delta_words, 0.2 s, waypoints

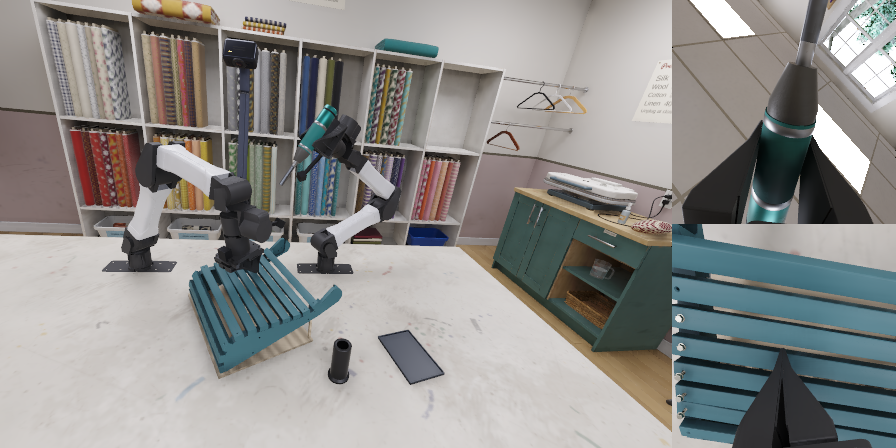R -174 450 728, 9 99 13, 82 0 -57, 0. L -59 98 780, -29 -39 -87, 84 32 -43, 37. Camera 556, 4 37 93, 99 -11 0

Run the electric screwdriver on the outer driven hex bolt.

R right 0 tipaway 0 L left 37 down 12 away 17 tipaway 2 cw 11 tipright 1 close 10
